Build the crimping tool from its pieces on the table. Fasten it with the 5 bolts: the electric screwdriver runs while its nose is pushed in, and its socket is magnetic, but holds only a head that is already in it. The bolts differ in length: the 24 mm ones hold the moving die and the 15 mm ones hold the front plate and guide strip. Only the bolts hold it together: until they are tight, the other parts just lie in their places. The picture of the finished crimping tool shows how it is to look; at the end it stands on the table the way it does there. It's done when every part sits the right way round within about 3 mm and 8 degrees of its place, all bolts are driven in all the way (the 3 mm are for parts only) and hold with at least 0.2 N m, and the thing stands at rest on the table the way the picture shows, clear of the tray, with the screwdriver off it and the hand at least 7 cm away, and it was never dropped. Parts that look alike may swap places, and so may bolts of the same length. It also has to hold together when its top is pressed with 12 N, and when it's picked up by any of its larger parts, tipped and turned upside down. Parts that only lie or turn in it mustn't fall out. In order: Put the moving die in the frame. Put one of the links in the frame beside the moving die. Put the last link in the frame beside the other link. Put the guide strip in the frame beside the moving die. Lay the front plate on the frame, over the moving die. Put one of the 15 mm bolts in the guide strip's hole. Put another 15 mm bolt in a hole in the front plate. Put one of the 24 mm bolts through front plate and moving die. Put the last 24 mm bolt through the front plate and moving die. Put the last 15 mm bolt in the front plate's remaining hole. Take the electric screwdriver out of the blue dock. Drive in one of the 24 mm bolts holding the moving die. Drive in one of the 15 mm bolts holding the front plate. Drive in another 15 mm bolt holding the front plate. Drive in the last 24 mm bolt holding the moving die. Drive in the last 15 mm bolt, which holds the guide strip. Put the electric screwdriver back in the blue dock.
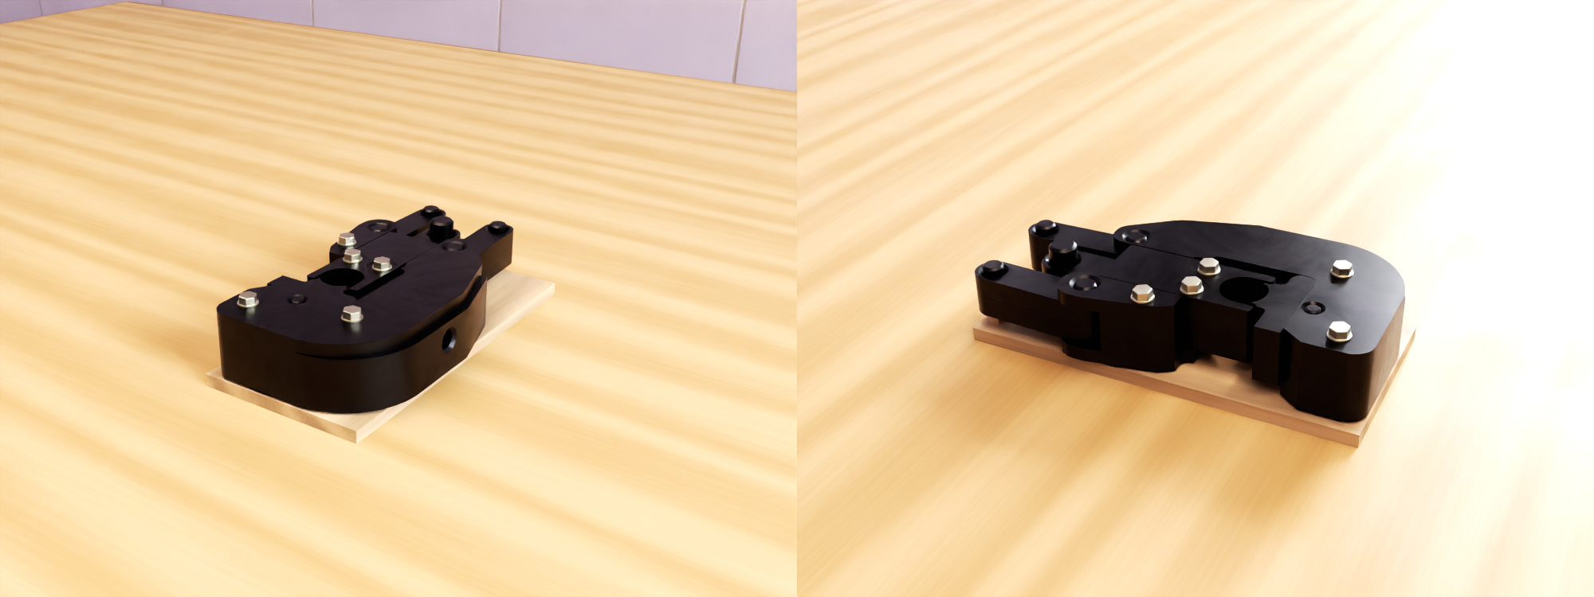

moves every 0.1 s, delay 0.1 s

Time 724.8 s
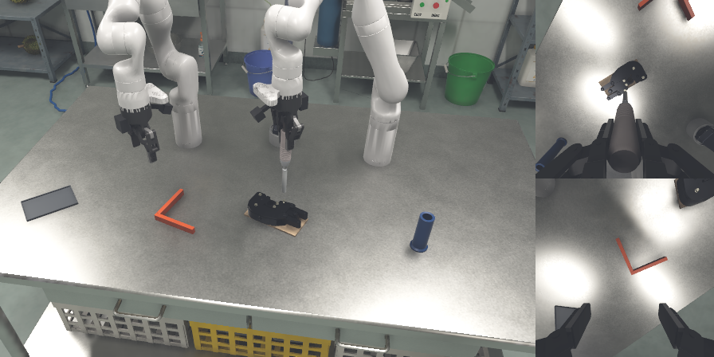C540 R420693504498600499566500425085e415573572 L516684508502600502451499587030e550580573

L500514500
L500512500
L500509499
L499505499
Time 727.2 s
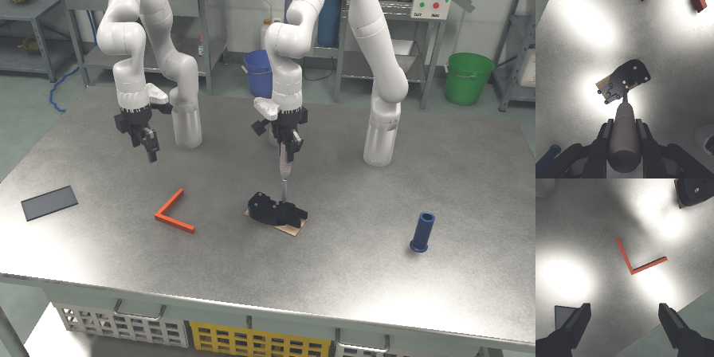C540 R420693504498600499566500425085e415573572 L517693508501600501450499587030e547581572

hold
hold
hold
L502506502
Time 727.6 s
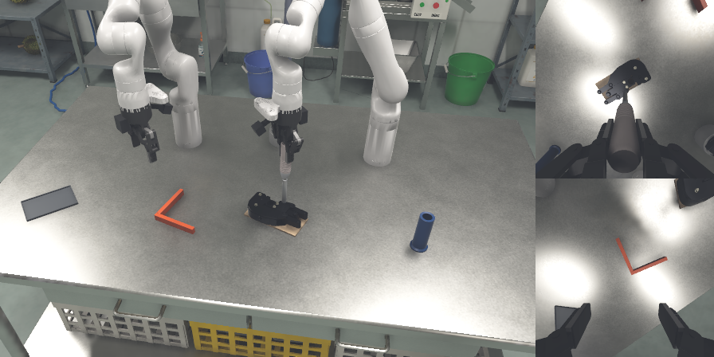C540 R420693504498600499566500425085e415573572 L517693508501600501450499587030e547581572

hold
L502506502
hold
L502506503
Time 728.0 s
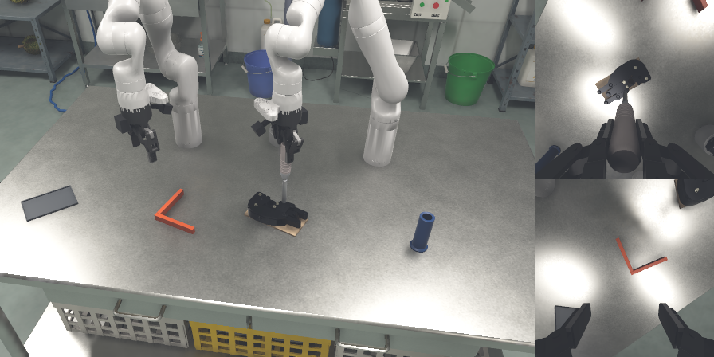C540 R420693504498600499566500425085e415573572 L517694508501600501450499587030e547581572

hold
L502506502
hold
hold
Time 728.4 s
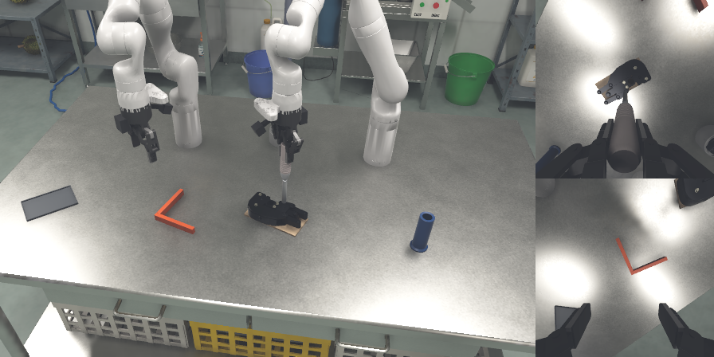C540 R420693504498600499566500425085e415573572 L517694508501600501450499587030e547581572

hold
hold
hold
hold
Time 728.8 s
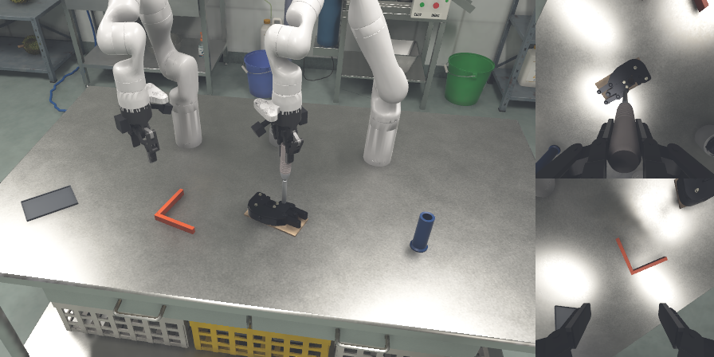C540 R420693504498600499566500425085e415573572 L517694508501600501450499587030e546581572

hold
hold
hold
hold
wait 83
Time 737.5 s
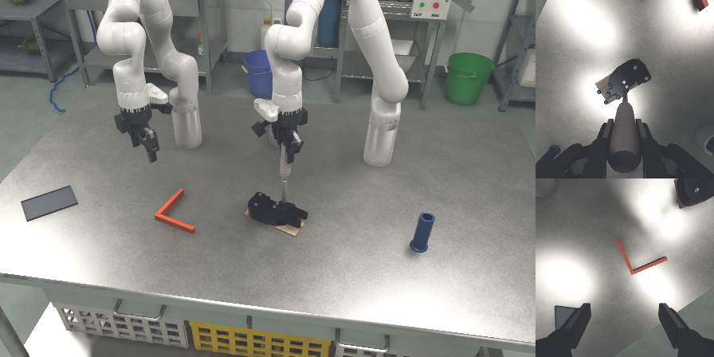C540 R420693504498600499566500425085e415573572 L517694508501600501450499587030e546581572

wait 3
L501504501
L501503501
L500500500
L499497500
L498493499
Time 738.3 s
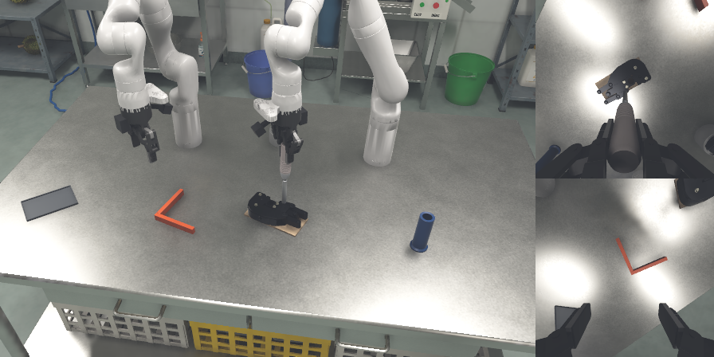C540 R420693504498600499566500425085e415573572 L517693508501600502450499587030e546582572

L499487498
L500479497e505497502
L503476497
L510477497
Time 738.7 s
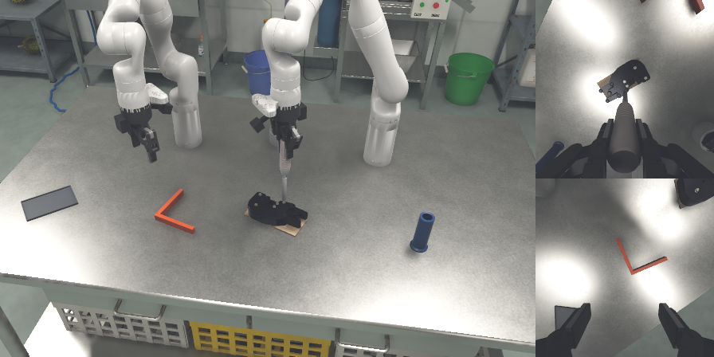C540 R420693504498600499566500425085e415573572 L516688507502600502450499587030e548581572

L519477493
L531479488
L540481485
L546483484e526490494
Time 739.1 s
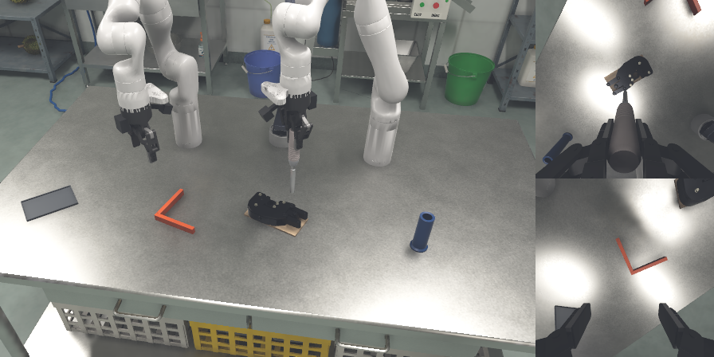C540 R420693504498600499566500425085e415573572 L526679504502600502450499587030e558576571

L549483483
L550484483
L551485482
L551487483e518495494
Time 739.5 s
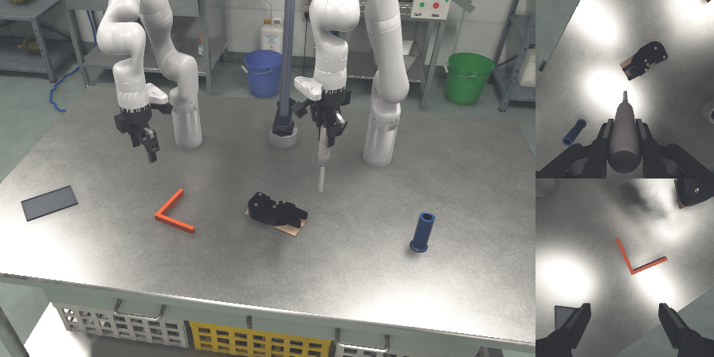C540 R420693504498600499566500425085e415573572 L546672497501600502451499587030e569573568

L551488482
L550490482
L551490481
L551492482
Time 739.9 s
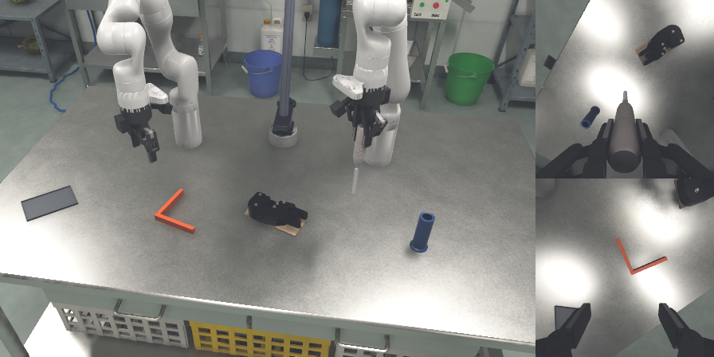C540 R420693504498600499566500425085e415573572 L568668490501600502451499587030e574572565

L551493482e498502484
L551495482
L551497481
L549500482
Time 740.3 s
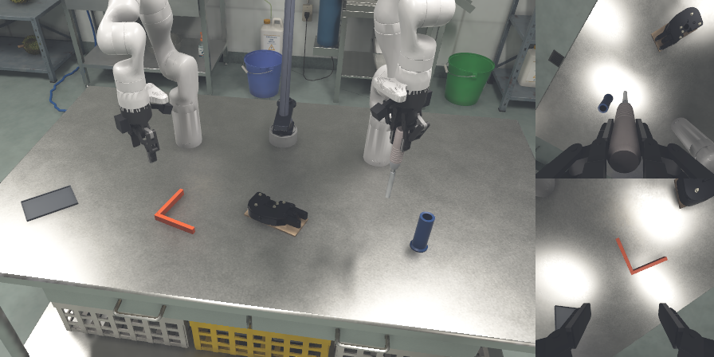C540 R420693504498600499566500425085e415573572 L589665483501600502451499587030e574573557

L546503483e496507471
L538507486
L528510490
L516510494
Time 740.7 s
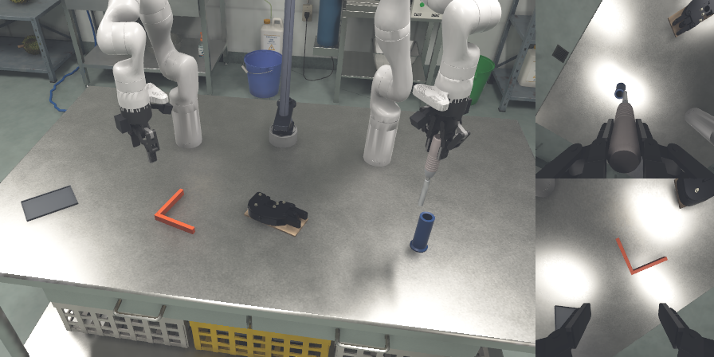C540 R420693504498600499566500425085e415573572 L607667477501600502451498587030e573576545

L507509498
L501505500
L500502500
hold
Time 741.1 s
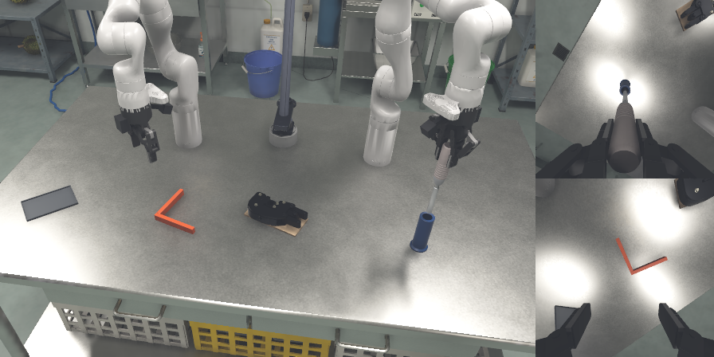C540 R420693504498600499566500425085e415573572 L610671476502600502450499587030e573576544

hold
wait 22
L500501500
L500504500
L500511500
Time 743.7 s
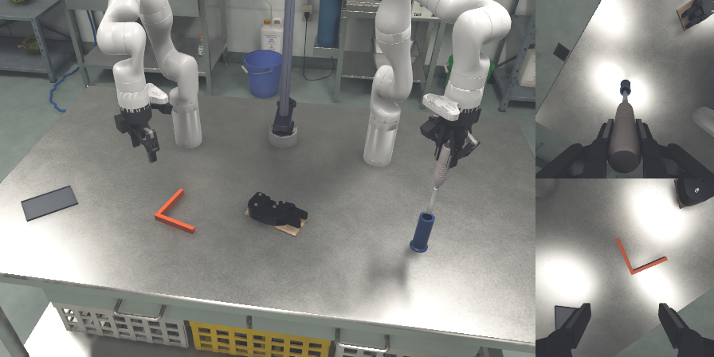C540 R420693504498600499566500425085e415573572 L610672476502600502451499587030e573576544

L500518500
L500525499e493505490
L500531499
L500534500
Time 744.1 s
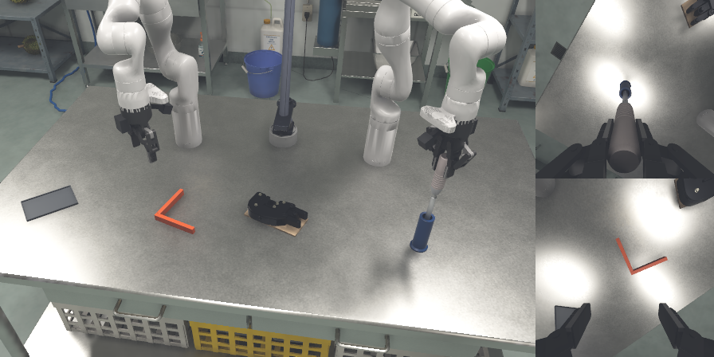C540 R420693504498600499566500425085e415573572 L610682475502600502451499587030e571578540

L500534500
L500531500e494507487
L500528500
L500522501
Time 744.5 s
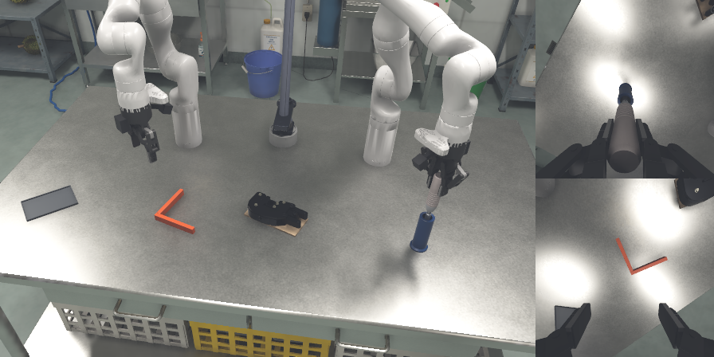C540 R420693504498600499566500425085e415573572 L610696476502600502451499587030e569581533

L500515501
L499509500
L500506499
L500503500
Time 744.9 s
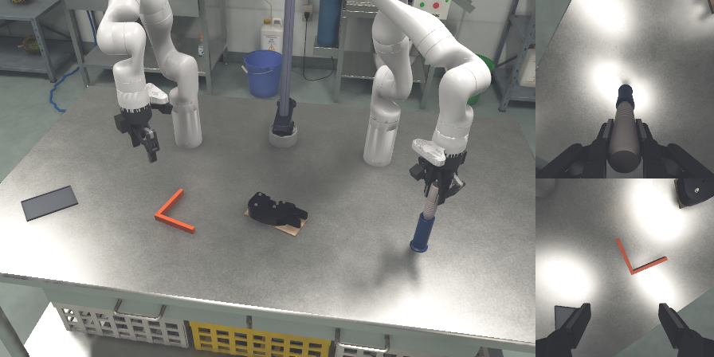C540 R420693504498600499566500425085e415573572 L609701476501600502451499587030e568582531

hold
hold
hold
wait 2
L501500500500500499520
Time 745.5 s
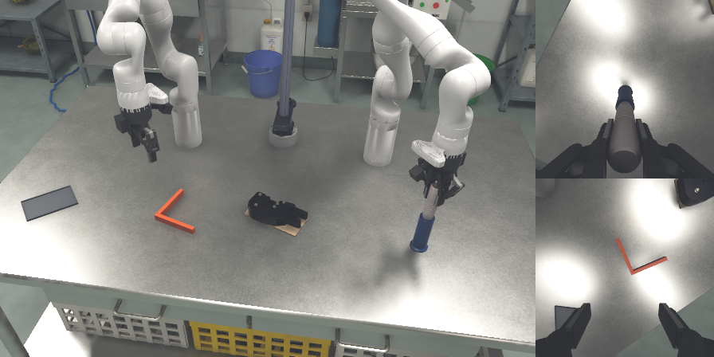C540 R420693504498600499566500425085e415573572 L609701476501600502451499587030e569582531

hold
hold
hold
hold
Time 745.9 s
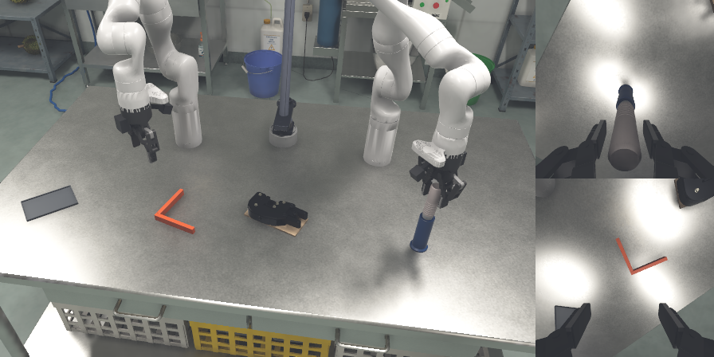C540 R420693504498600499566500425085e415573572 L610701476502600502450499587050e568582531

L500497500
L500493500
L499486500
L499480500e501496509
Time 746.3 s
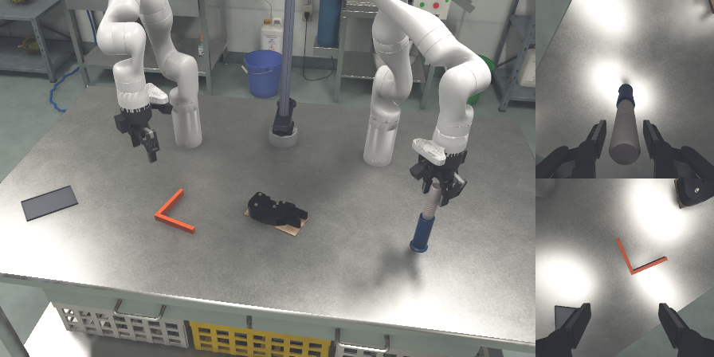C540 R420693504498600499566500425085e415573572 L610698476502600502450499587050e569581533

L500473499
L500469500
L500470500
L499474500
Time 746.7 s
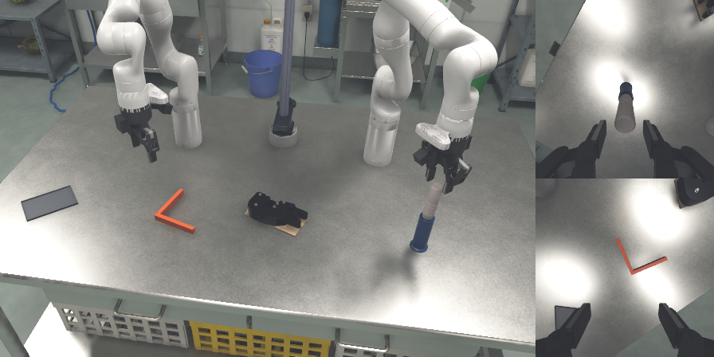C540 R420693504498600499566500425085e415573572 L610686476502600501451500587050e571578539

L500481500
L500487500e499500502
L500494500
hold
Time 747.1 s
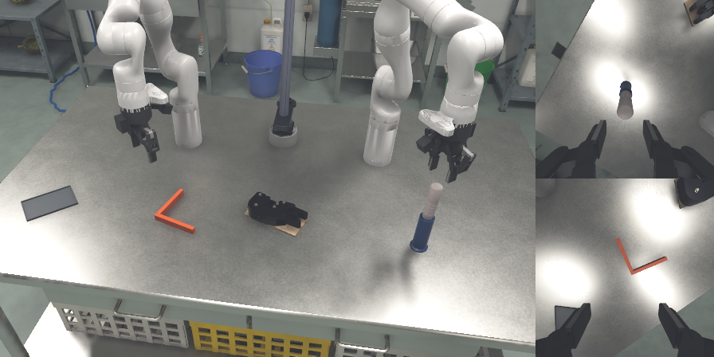C540 R420693504498600499566500425085e415573572 L610680476502600502451500587050e571578541

hold
hold
hold
hold
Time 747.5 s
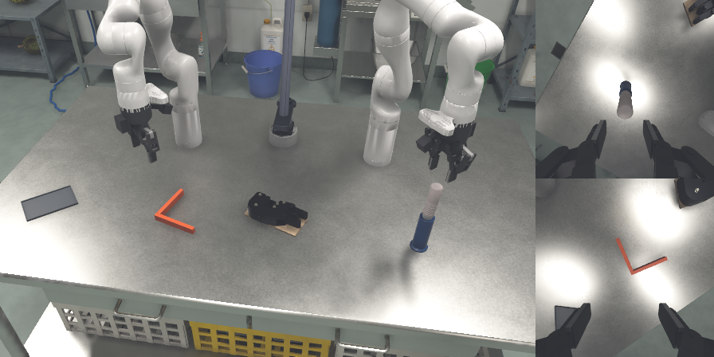C540 R420693504498600499566500425085e415573572 L610680476502600502451499587050e571578541

hold
hold
hold
hold
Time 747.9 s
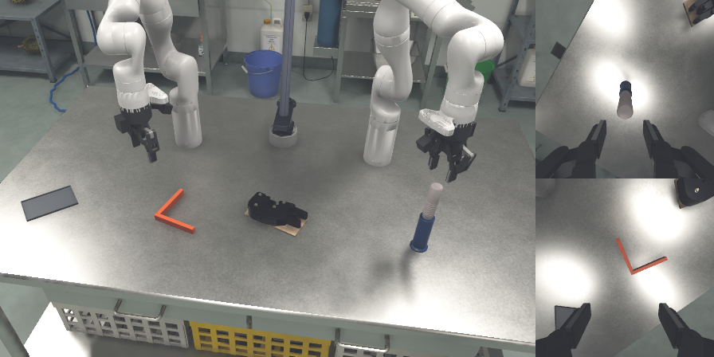C540 R420693504498600499566500425085e415573572 L610680476502600502451499587050e571578541

done
